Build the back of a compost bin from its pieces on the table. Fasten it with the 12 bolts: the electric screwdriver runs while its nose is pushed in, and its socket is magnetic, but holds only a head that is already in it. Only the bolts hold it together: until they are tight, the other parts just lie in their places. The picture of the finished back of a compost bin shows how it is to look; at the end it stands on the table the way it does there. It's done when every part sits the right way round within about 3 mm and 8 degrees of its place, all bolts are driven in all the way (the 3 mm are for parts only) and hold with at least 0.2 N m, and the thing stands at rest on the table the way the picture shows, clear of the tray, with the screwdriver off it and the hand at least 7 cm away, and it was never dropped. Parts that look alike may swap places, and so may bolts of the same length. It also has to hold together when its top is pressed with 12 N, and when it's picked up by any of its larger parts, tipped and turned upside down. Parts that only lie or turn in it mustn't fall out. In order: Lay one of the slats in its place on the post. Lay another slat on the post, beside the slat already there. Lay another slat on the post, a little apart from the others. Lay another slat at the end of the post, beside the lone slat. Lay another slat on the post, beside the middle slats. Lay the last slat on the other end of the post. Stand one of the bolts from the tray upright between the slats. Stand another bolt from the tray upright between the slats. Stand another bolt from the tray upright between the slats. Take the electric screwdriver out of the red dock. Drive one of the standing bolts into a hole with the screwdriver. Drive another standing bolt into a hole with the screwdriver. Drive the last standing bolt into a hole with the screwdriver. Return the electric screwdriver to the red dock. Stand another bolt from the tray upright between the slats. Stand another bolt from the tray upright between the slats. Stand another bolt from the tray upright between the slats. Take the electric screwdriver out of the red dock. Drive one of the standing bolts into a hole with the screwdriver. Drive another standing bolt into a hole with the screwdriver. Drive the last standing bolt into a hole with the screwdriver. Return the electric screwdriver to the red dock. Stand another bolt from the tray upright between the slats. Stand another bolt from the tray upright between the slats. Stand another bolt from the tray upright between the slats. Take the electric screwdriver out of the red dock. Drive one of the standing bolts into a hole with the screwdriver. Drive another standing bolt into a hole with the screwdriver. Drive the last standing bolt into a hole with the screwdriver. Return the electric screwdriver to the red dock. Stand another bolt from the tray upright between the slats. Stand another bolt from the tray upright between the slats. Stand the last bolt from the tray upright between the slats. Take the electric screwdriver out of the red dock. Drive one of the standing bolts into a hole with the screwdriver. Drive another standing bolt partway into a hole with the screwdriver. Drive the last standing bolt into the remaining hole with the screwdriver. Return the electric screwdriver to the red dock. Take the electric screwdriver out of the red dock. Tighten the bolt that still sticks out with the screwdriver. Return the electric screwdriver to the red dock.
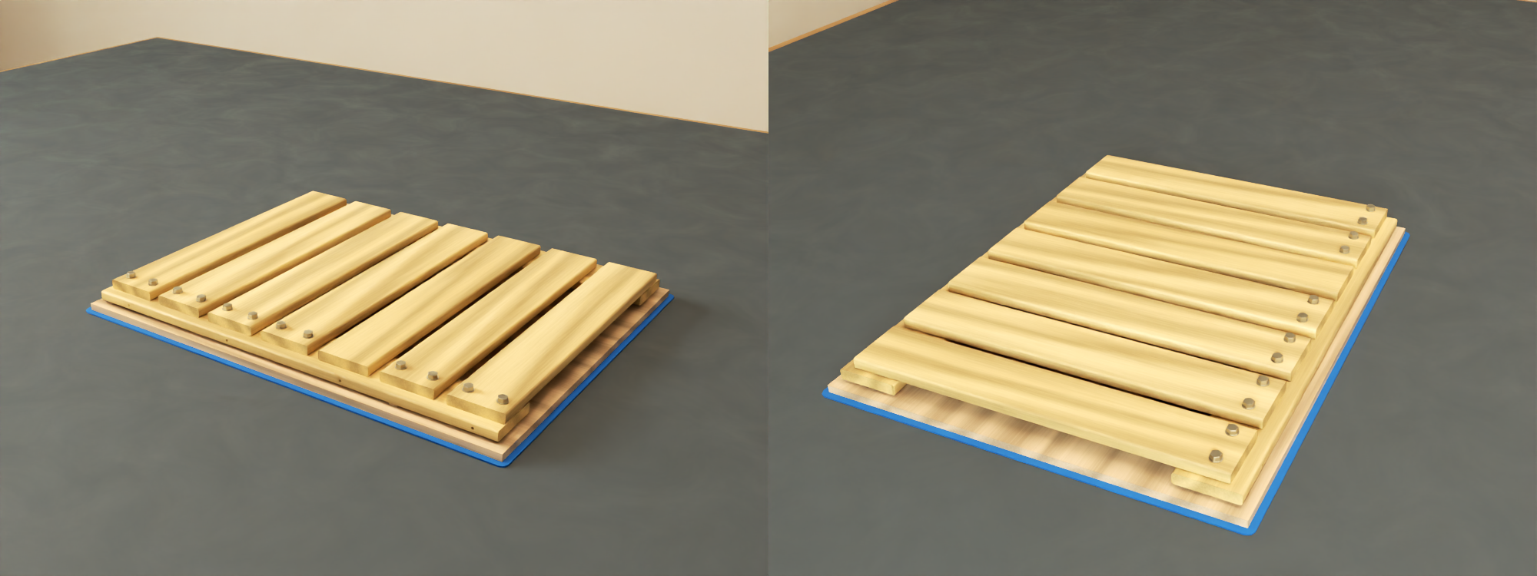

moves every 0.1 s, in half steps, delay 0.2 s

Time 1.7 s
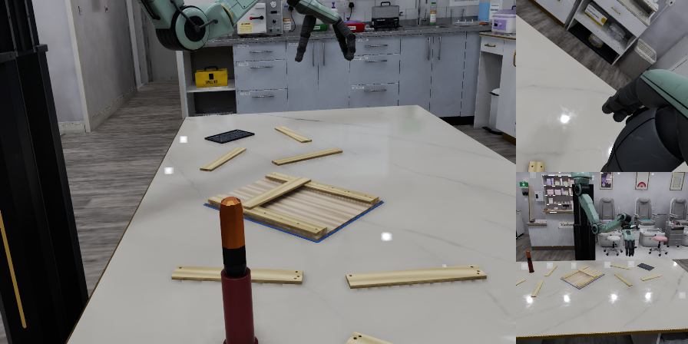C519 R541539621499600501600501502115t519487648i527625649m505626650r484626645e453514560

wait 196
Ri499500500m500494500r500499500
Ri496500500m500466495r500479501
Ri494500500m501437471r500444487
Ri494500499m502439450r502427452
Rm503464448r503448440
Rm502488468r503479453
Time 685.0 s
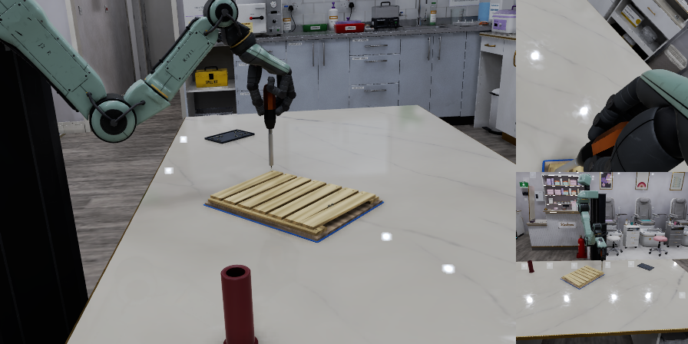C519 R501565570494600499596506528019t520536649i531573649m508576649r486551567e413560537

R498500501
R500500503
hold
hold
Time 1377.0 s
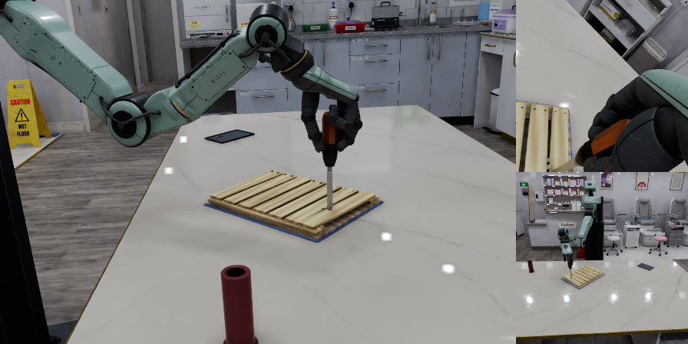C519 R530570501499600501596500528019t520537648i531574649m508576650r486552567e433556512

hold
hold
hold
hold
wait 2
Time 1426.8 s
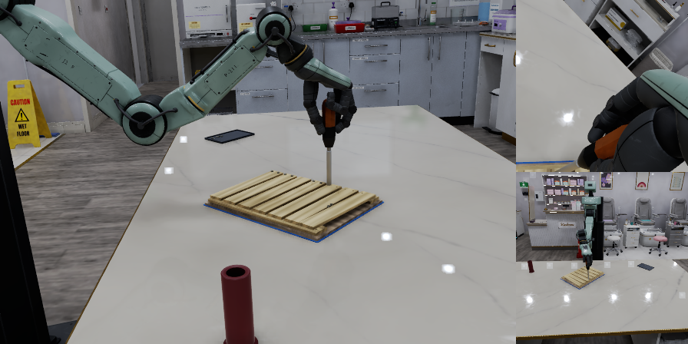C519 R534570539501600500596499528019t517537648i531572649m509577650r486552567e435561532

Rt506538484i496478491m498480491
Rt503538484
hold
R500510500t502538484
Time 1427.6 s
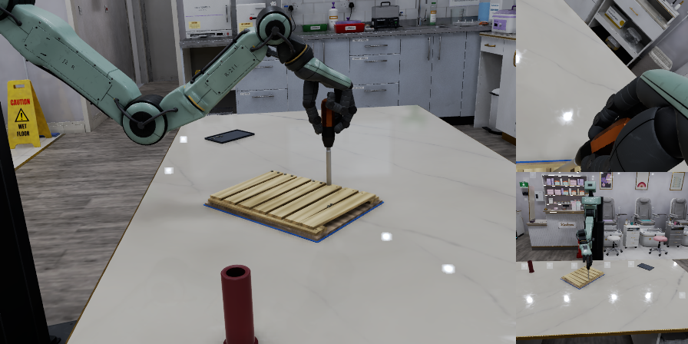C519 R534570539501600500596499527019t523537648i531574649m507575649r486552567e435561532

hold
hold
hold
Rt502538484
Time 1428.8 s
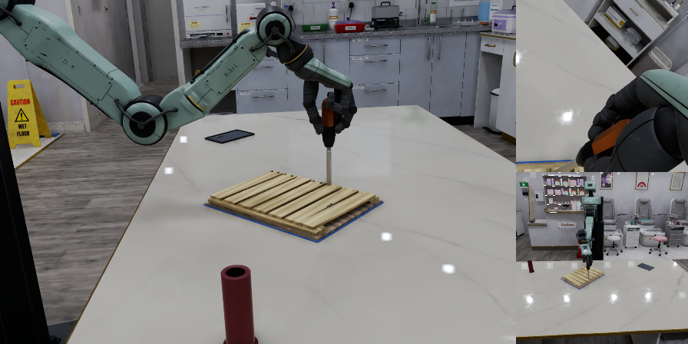C519 R534570539501600500596499527019t519537648i531573649m507576649r486552567e435561532

hold
hold
hold
hold
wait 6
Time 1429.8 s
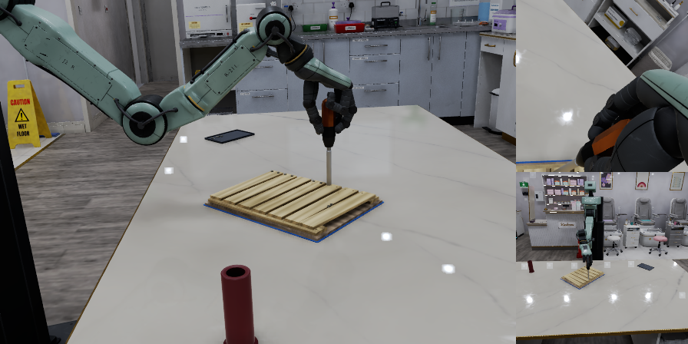C519 R534570539501600500596499527019t519537648i531573649m507576649r486552567e435561532

hold
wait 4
Ri495478491
hold
Ri496478491
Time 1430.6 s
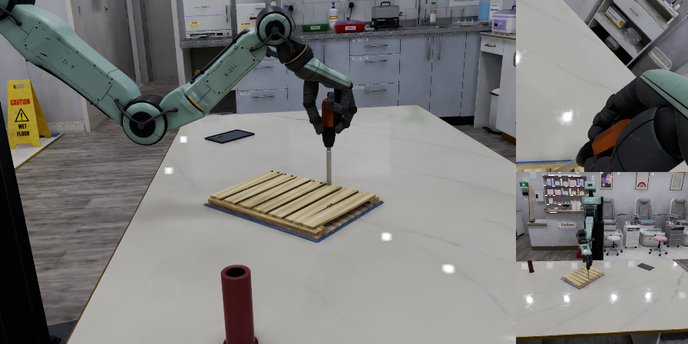C519 R534570539501600500596499527019t519537648i531573649m507576649r486552567e435561532

R500504500i498479492
R500492500m501480491
R500482500i497478491
R500472500
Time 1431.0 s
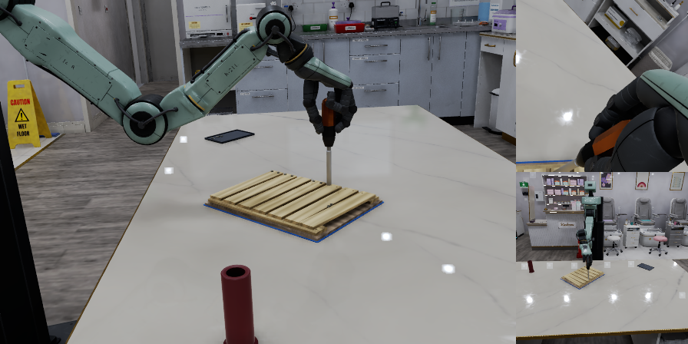C519 R534569539500600500596500527019t519537648i531573649m507576650r486552567e435560532

R499462498m499480491
R496466495
R497480477t506538484m498480491
R499492453
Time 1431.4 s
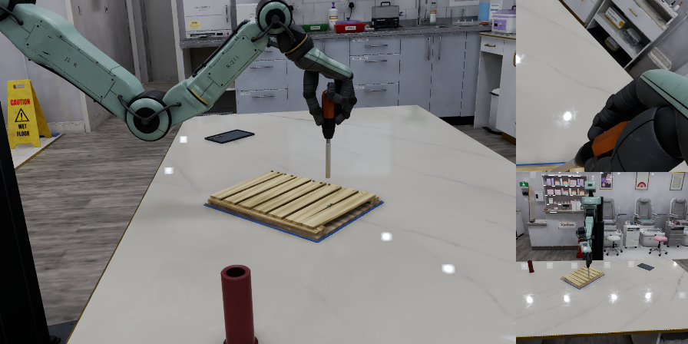C519 R534563539500600500596500527019t518536648i532573649m509576650r486552567e437558532

R498498431t507538484
R495498418m499480490
R496498415
R497498417498500501500
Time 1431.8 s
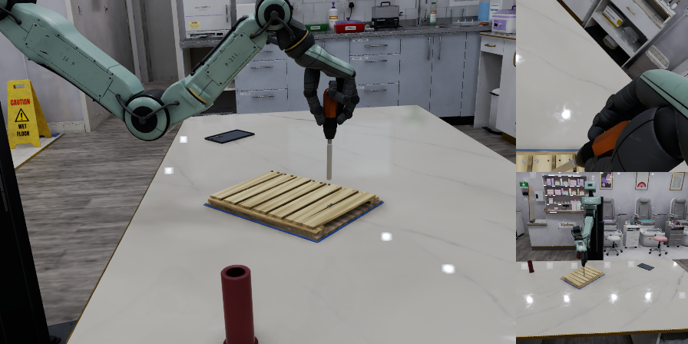C519 R533563525500600500596500528019t518536648i531573649m508576650r486552567e437556524

R499500426
R498504438
R500510460
R499516483
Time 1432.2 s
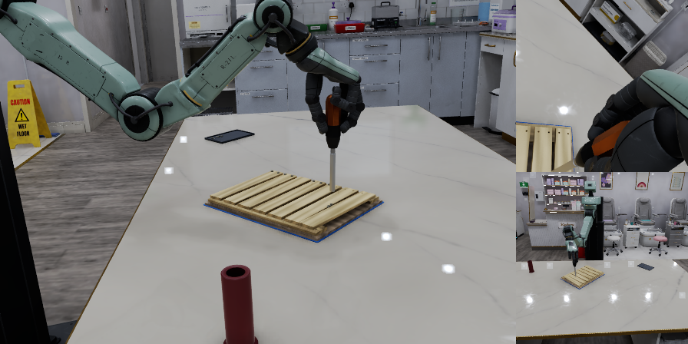C519 R533563508499600500596501528019t519536648i531573649m508576650r486552567e437554516

R500514497
Rt507538484
hold
hold
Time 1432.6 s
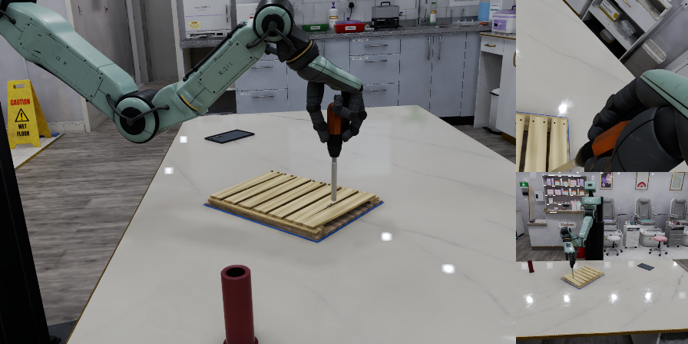C519 R533566506500600500596501528019t519536648i531573649m508576650r486552567e436555515

hold
hold
hold
hold
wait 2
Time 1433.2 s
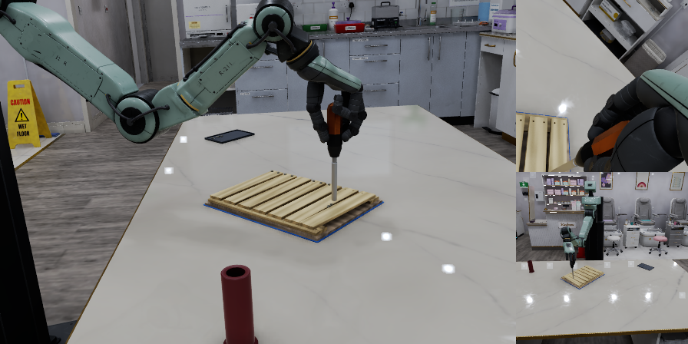C519 R533566506500600499596501528019t519536648i531573649m508576650r486552567e436555515

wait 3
Ri495478491
hold
hold
Ri497479491
hold
hold
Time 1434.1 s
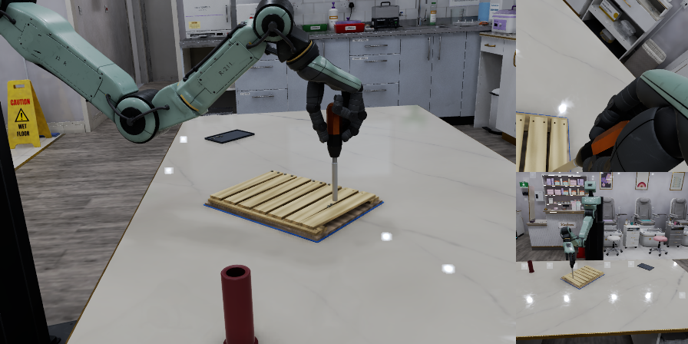C519 R533566506500600499596501528020t521536649i529574649m508575649r486552567e436555515

Rt503539483
Rm500482491
Rt502539483
hold
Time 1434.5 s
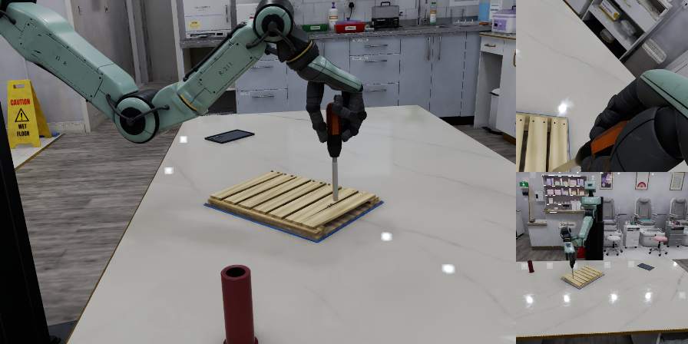C519 R533566506500600499596501528020t522536649i529574649m508575649r486552567e436555515

Ri498479492m499482492
Rt501539483
Rm498483492
hold
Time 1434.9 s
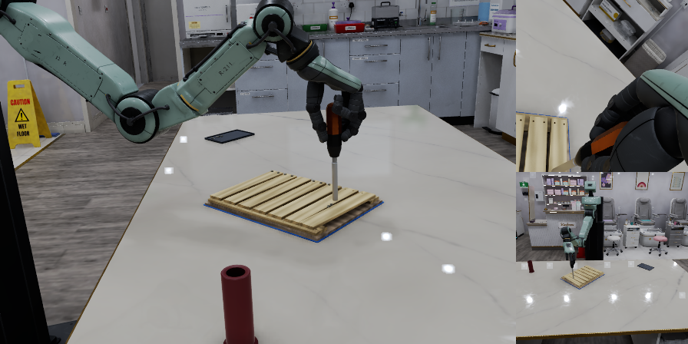C519 R533566506500600499596501528020t522536649i530574649m509575650r486552567e436555515

Rm498482491
R499500498m499480491
R501506494t503538484
R504512492m500480490
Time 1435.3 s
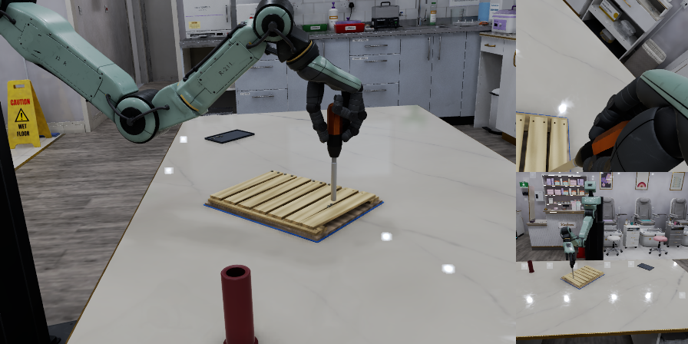C519 R533566506500600499596500528020t520536648i530573649m508576650r486552567e436555515

R504512495
R502510499
Rm498480491
Rm498481491
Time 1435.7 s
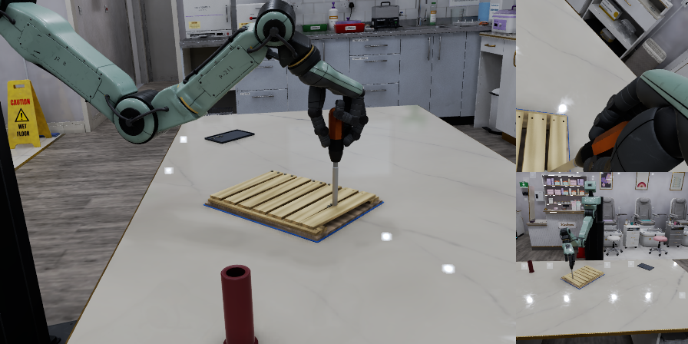C519 R533569505500600500596501528020t520536649i530573649m509576650r486552567e436555515

R500498500m498480491
hold
hold
Rm499480490
hold
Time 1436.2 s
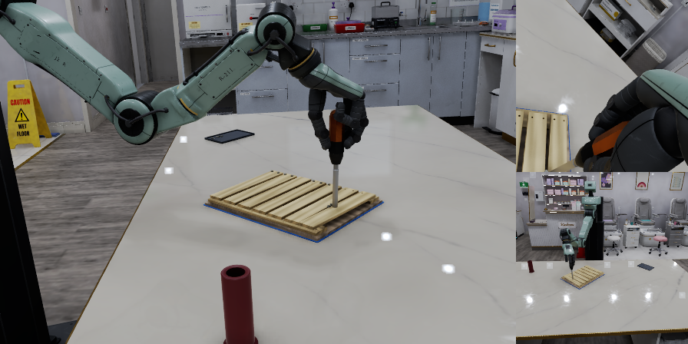C519 R534569505500600499596501528020t520536648i530573649m508576650r486552567e436555515

hold
hold
hold
hold
hold
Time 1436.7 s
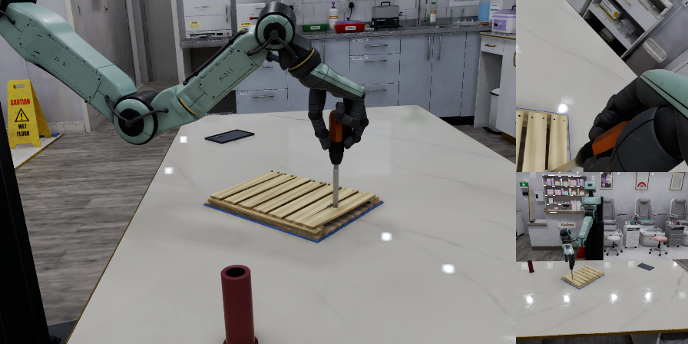C519 R534569505500600499596501528020t520536648i530573649m508576650r486552567e436555515

R500498500
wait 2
R500500500
hold
Rt503538484
hold
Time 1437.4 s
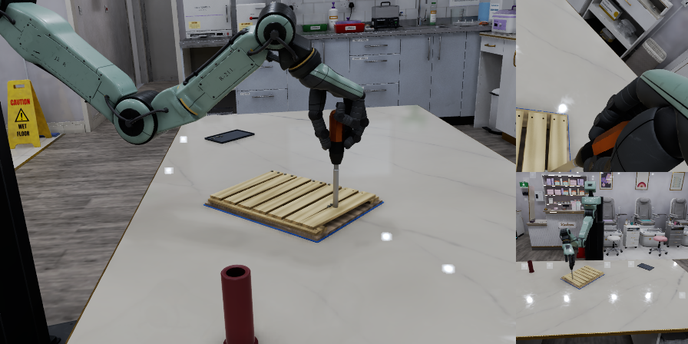C519 R534570505500600499596500528020t520536648i530573649m508576650r486552567e436555515

hold
hold
hold
hold
hold
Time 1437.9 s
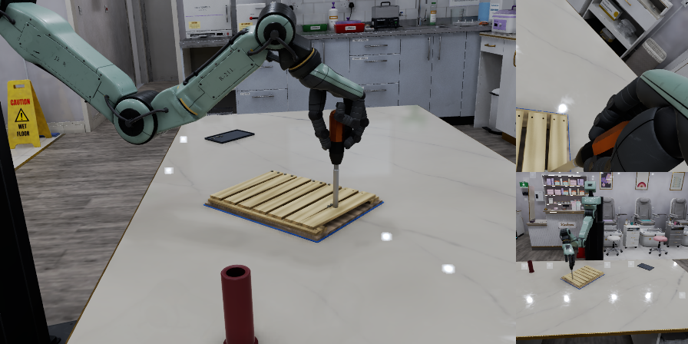C519 R534570505500600499596500528020t519536648i530573649m508576650r486552567e436555515

hold
hold
hold
hold
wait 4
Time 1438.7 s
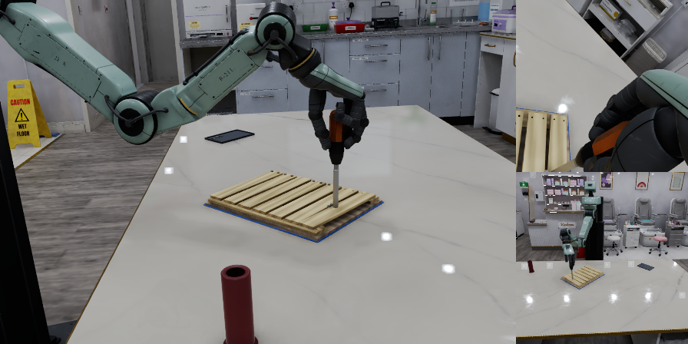C519 R534570505500600499596500528020t519536648i530573649m508576650r486552567e436555515

hold
hold
Ri497480492
hold
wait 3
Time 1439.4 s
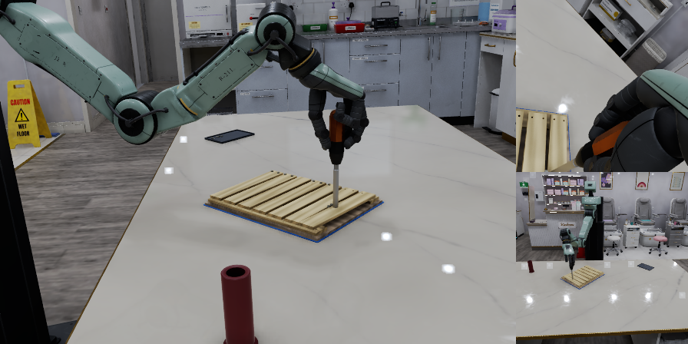C519 R534570505500600499596500528020t519536648i530573649m508576650r486552567e436555515

R497500502
R492500503
R490498503
R488498501
R488498501
